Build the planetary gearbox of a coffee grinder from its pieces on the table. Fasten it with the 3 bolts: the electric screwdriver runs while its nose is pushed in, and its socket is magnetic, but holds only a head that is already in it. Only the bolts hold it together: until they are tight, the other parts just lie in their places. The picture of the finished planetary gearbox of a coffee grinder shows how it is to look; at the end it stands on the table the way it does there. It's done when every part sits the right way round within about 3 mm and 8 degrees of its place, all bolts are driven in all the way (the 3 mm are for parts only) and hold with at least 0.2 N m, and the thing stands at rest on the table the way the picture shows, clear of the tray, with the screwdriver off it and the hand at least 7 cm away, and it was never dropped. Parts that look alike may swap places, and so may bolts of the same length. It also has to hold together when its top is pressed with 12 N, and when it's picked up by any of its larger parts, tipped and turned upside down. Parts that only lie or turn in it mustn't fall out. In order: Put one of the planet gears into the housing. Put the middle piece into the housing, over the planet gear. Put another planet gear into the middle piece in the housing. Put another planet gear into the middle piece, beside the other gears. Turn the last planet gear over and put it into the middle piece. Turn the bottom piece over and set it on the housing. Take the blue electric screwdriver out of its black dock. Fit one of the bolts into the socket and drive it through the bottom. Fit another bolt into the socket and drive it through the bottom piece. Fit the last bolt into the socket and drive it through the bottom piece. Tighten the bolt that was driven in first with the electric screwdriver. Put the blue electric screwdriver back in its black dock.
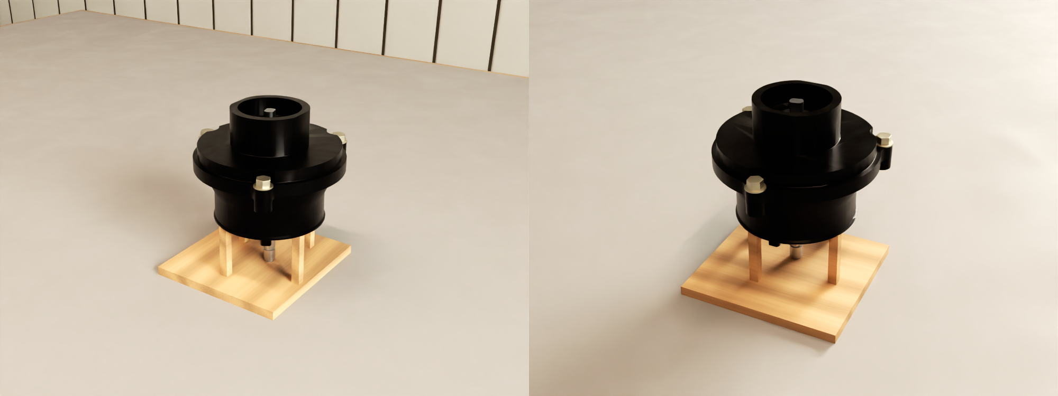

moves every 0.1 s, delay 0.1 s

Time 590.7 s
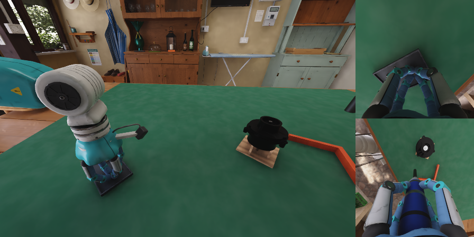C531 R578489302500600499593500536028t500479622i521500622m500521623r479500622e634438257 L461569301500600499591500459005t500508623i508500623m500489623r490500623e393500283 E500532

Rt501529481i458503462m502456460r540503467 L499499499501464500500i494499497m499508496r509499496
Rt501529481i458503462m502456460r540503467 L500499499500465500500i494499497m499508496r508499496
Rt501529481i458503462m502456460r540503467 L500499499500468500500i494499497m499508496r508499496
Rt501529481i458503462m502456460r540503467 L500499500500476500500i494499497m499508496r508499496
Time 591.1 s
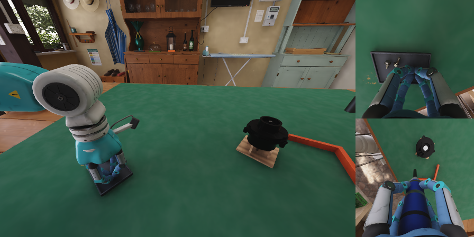C531 R578489302500600499593500536028t500479622i521500622m500521623r479500622e634438257 L460569301500600500599500512005t500508623i508500623m500489623r490500623e392504280 E500532

Rt501529481i458503462m502456460r540503467 L500499500500484500500i494499497m499508496r508499496
Rt501529481i458503462m502456460r540503467 L500499499500492500500i494499497m499508496r508499495
Rt501529481i458503462m502456460r540503467 L500499499i494499497m499508496r508499495
Rt501529481i458503462m502456460r540503467 L500499499500500500500i494499497m499508496r508499496
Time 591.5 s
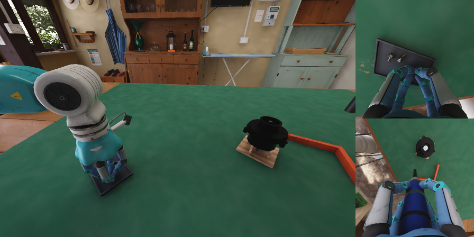C531 R578489302500600499593500536028t500479622i521500622m500521623r479500622e634438257 L460569301500600500593500538005t500508623i508500623m500489623r490500623e392506279 E500532

Rt501529481i458503462m502456460r540503467 Li494499497m499508496r508499496
Rt501529481i458503462m502456460r540503467 Li494499497m499508496r508499496
Rt501529481i458503462m502456460r539503467 Lt500497499i496499498m499506497r507499497
Rt501529481i458503462m502456460r539503467 Lt500499499i499500499m500502499r502500499
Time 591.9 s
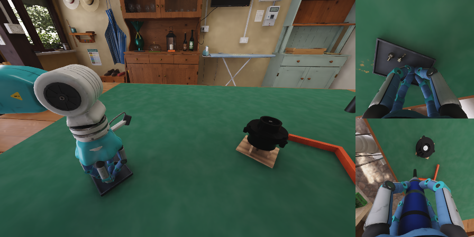C531 R578489302500600499593500536028t500479622i521500622m500521623r479500622e634438257 L460569301500600500593500538005t500508623i508500623m500489623r490500623e392506279 E500532

Rt501529481i458503463m502456461r539503468 Lt500501500i501500500m500499500r499500500
Rt501529481i458503463m502456461r539503468 Lt500502500i502500500m500498500r498500500
Rt501529481i458503462m502456460r540503467 Lt500501500i501500500m500500499r500500499
Rt501529481i458503462m502456460r540503467 L500497500t500502500i502500500m500499500r499500500
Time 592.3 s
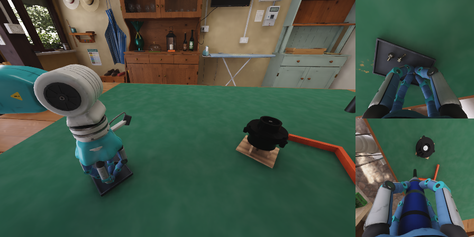C531 R578489302500600499593500536028t500479622i521500622m500521623r479500622e634438257 L460569301500600500593500538008t500509623i510500623m500488623r488500623e392506279 E500532

Rt501529481i458503462m502456460r539503467 L499495500500501500500t500504500i504500500m500496500r496500500
Rt501529481i458503462m502456460r539503467 L499491500500506500500t500508500i507500500m500492500r493500500
Rt501529481i458503463m502456461r539503468 L499489499500512500500t500506500m500495500r496500500
Rt501529481i458503463m502456461r539503468 L498491500500524500500i504500500m500498500
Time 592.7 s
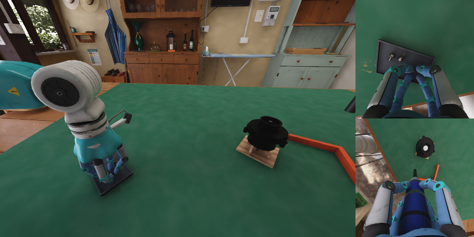C531 R578489302500600499593500536028t500479622i521500622m500521623r479500622e634438257 L460567301500600500595500532018t500515623i514500623m500483623r485500623e392505279 E500532

Rt501529481i458503462m502456460r539503468 L497495501500536500500
Rt501529481i458503462m502456460r539503468 L496497501500541500500m500501500
Rt501529481i458503462m502456460r539503468 L496497501500542500500
Rt501529481i458503462m502456460r539503468 L496497501500543500500
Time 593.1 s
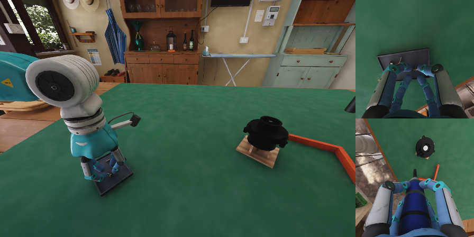C531 R578489302500600499593500536028t500479622i521500622m500521623r479500622e634438257 L459566302500600500598500479020t500517623i517500623m500483623r484500623e391500281 E500532

Rt501529481i458503462m502456460r539503468 L496497501500543500500
Rt501529481i458503462m502456460r539503468 L496498500500543500500
Rt501529481i458503462m502456460r539503468 L497499500500542500500
Rt501529481i458503462m502456460r539503468 L497498501500534500500
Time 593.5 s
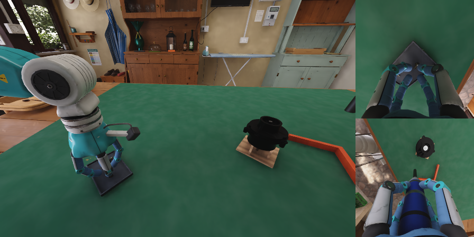C531 R578489302500600499593500536028t500479622i521500622m500521623r479500622e634438257 L457565302499600500570500429020t500517623i517500623m500483623r483500623e390494283 E500532

Rt501529481i458503462m502456460r539503468 L497498501500524500500
Rt501529481i458503462m502456460r539503468 L498499500500513500500
Rt501529481i458503462m502456460r539503468
Rt501529481i458503462m502456460r539503468
